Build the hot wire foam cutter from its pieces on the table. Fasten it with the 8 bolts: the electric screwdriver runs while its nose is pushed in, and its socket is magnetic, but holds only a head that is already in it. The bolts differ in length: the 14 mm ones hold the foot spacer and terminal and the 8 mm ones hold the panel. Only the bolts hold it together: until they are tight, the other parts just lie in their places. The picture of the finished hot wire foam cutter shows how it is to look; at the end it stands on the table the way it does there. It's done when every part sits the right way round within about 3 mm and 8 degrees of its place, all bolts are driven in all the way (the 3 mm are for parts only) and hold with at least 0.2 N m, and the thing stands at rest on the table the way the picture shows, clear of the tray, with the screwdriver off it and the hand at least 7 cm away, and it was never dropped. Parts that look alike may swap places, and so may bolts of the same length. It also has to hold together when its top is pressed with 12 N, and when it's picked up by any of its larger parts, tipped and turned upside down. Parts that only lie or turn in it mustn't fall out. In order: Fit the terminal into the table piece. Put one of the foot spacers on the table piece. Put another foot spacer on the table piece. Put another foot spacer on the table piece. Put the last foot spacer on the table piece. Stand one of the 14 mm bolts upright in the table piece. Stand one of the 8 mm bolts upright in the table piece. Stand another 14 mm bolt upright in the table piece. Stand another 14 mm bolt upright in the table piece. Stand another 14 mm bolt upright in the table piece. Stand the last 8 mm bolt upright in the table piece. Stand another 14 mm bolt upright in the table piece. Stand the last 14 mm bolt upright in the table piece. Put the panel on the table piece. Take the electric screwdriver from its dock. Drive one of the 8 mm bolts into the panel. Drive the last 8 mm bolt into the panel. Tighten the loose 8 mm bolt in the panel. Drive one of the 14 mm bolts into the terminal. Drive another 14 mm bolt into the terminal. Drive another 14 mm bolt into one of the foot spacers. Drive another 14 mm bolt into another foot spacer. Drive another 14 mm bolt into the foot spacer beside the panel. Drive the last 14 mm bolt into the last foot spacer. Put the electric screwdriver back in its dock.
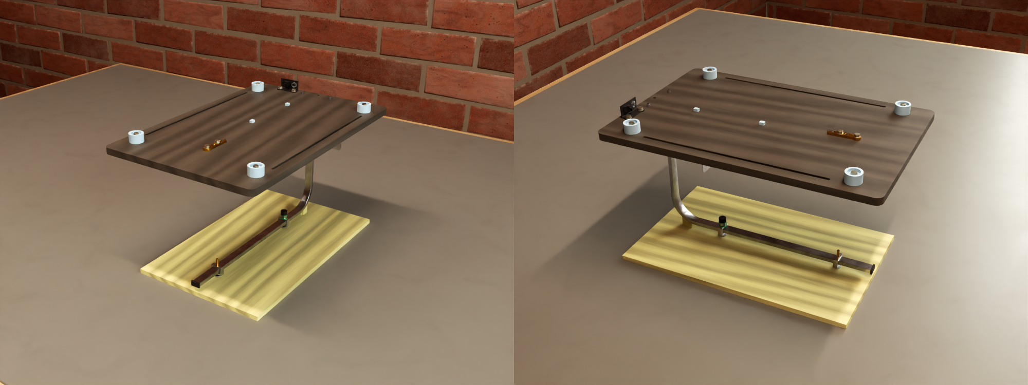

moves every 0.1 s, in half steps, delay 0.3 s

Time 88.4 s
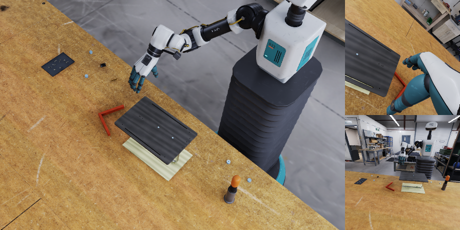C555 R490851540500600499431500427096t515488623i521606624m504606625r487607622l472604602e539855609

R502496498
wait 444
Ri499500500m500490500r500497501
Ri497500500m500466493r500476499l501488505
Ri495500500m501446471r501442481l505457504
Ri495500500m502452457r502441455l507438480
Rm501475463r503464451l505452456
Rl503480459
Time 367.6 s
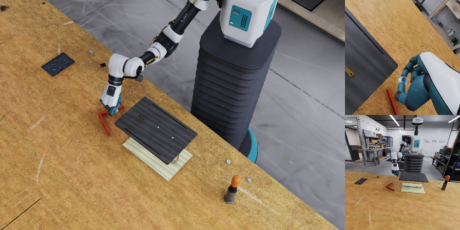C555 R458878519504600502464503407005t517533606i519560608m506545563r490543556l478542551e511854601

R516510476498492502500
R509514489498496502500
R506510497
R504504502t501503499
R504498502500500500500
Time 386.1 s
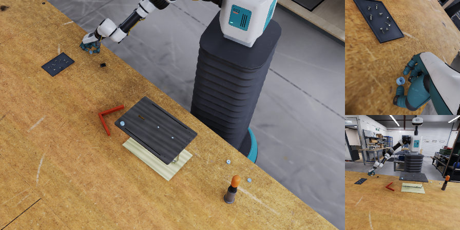C555 R410927654500600499403500523016t517525607i517569608m506543574r490540566l479539559e502836662

hold
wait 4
R502496500
hold
R504498498
hold
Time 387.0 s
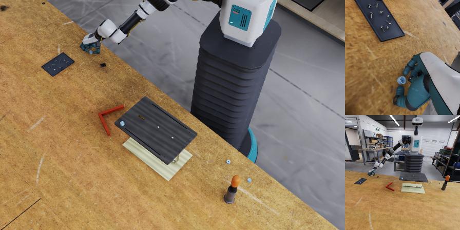C555 R410928654500600499403500523016t517525607i517569608m506543574r490540566l479539559e503837661

R504498498
R502498498
hold
R504498496
R504500496
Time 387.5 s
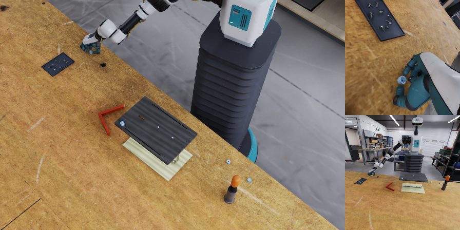C555 R410929655500600499403500523015t517525607i517568608m506543574r490540566l479539559e503837661

R504496498
hold
hold
hold
hold
hold
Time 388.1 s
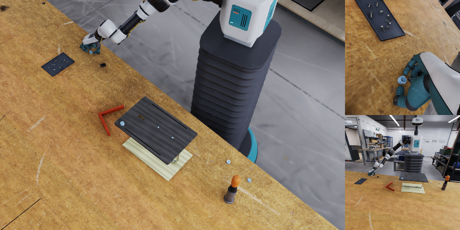C555 R410929655500600499403500523016t517525606i517568607m506543574r490540566l479539559e503837660

Rt500504500i500497501
Rt500505500i500496501
Ri500495500
Ri501495500
Rt501502500i501495500
Ri501495500
Rt500502500i500495500
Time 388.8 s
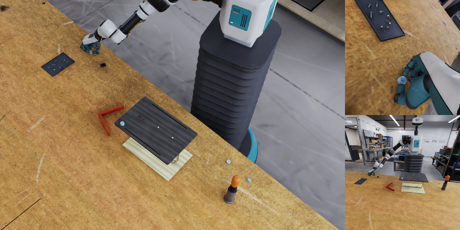C555 R410929655500600499403500523009t517530607i518564608m506543574r490540566l479539559e503837660

Rt500499499i500499499
Rt500502498i500498498m500500498r500500499l500500499
Rt500504498i500497498m500500497r500500497l500500497
Rm500500497l501500497
Rt500504499i500496499m500500497r500500497
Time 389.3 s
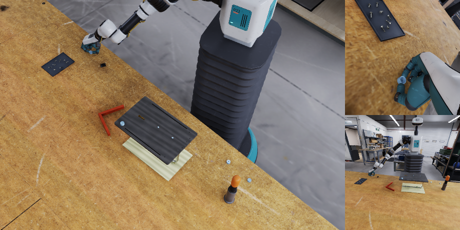C555 R410929655500600499403500523006t517530606i518560607m506543574r490540566l479539559e503837660

Ri501495499m500500497r500500497l501501498
Rm500500497l500500498
Rm500500497r500500497l500500498
Rm500500497l500500498
Rm500500497r500501497l500500498
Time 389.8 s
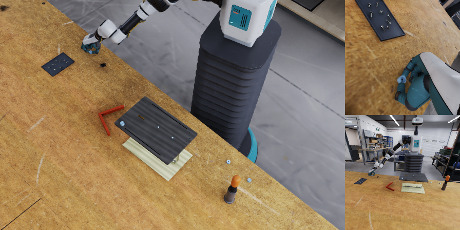C555 R410929655500600499403500523004t517532606i518560607m506543569r490540561l480540555e503837660

Rm500500497l500501498
Rm500501498r500501498
Rm500501498r500501498
Rl500501499
Rm500501499r500501499
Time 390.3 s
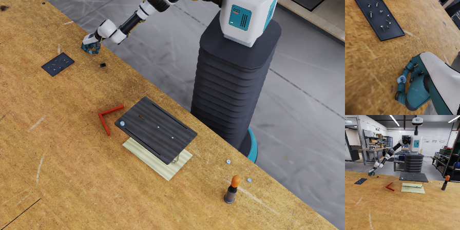C555 R410929655500600499403500523004t517533606i518560608m506544564r490541557l479540552e503837660

Rr499502499
Rl500501500
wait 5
R503484492504496500500
R502468484510490499500
R501462472518482496500
R502468462522476496500
R503476455524472495500
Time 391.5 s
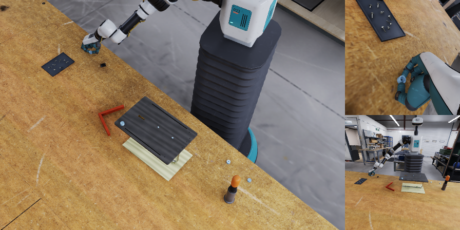C555 R410928654500600501402500521005t517533606i518560608m506545563r489543556l478542551e503837661

R503476451526472495500
R504472443525470493500
R505470435523468494500
R506466423520466496500
R507466415516466496500
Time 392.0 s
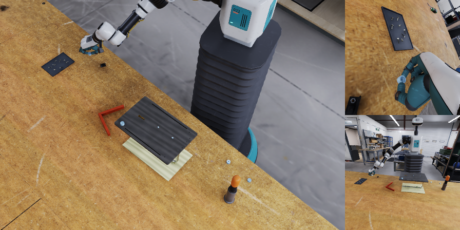C555 R410921645502598521400502500005t517533606i518560608m506545563r489543556l478542551e501834662

R510462404510468495500i501495497
R511458398506468495500
R515456398504470496500
R517458398500470496500
R520460399496472496500
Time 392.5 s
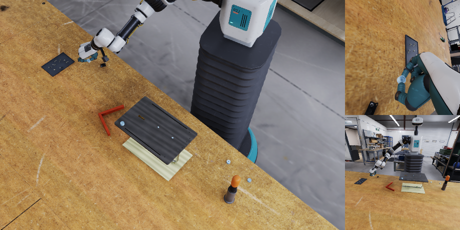C555 R412913625497594534404507472005t517533606i519559608m506545563r489543556l478542551e499835658

R520462399494472497500
R524462399491472495500
R526460403491472495500
R530458406490472497500
R533456408490472497500
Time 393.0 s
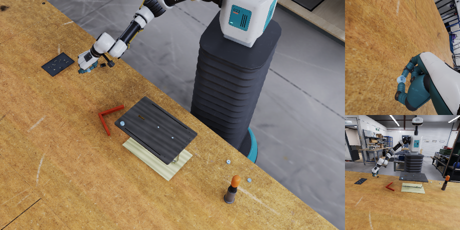C555 R415903599491595531415509448005t517533606i519559608m506545563r489543556l478542551e498838652

R535452412488472497500
R539452413488472497500
R545452415488472497500
R549452414488472497500
R554452418488470497500
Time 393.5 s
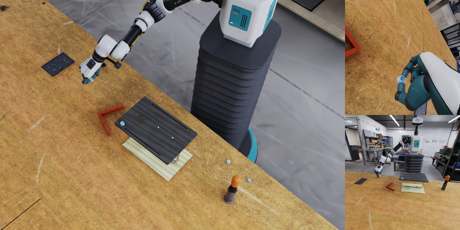C555 R423893575488597519430505428005t517533606i519559608m506545563r489543556l478542551e497841645

R556454420490468497500
R562456423490466497500
R567460429489466495500t501503499
R576464436491464495500
R582470443493464495500
